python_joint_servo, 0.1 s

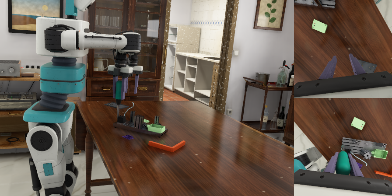R joints 92 -6 -99 96 -90 80 -138, 316 109 933, 0 2 -100, 87 -50 -1, 37. L joints 77 79 -88 111 -96 81 -73, 389 400 908, 0 0 -100, -97 26 0, 50. Torso joints 409. Base. Camera 319 -1539 1292, 9 97 -21, 99 -8 7
right.servo_j([1.599, -0.107, -1.724, 1.674, -1.568, 1.398, -2.412])
right.gripper.move(0.037)
left.servo_j([1.346, 1.374, -1.533, 1.930, -1.681, 1.418, -1.266])
left.gripper.move(0.050)
torso.move(0.409)
base.move(0.000, 0.000, 0.000)

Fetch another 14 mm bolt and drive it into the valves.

right.servo_j([1.594, -0.108, -1.729, 1.673, -1.574, 1.394, -2.412])
right.gripper.move(0.000)
